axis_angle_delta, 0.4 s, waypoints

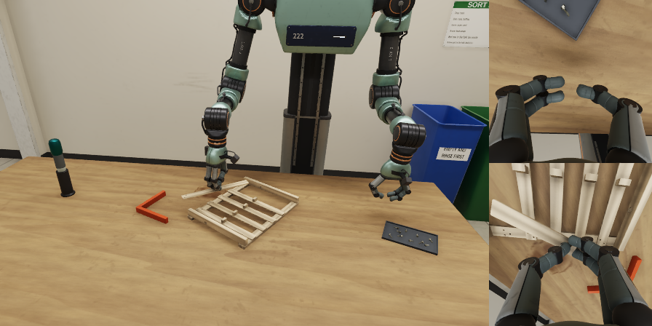R 384 -312 80, 1 -2 -100, 92 -38 1, 0, tips 0 -9 145, 12 5 146, -12 9 146. L 349 251 57, -8 -7 -99, 12 -99 6, 16, tips 0 17 130, 12 -16 131, -12 -16 130. Base. Camera 1294 -104 605, -90 -11 -43, -13 99 1

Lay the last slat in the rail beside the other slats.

right position: 0.0 0.0 0.0; rotation: 0.99 -0.15 0.02 0.2; thumb: 0.0 0.4 -0.2; index: 0.0 -0.1 0.0; middle: 0.0 -0.7 -0.3
left position: 0.0 0.0 0.0; rotation: 1.00 -0.06 0.00 0.1; gripper: 1.6; thumb: 0.0 0.0 0.0; index: 0.0 0.0 0.0; middle: 0.0 0.0 0.0
base: -0.8 7.0 0.0
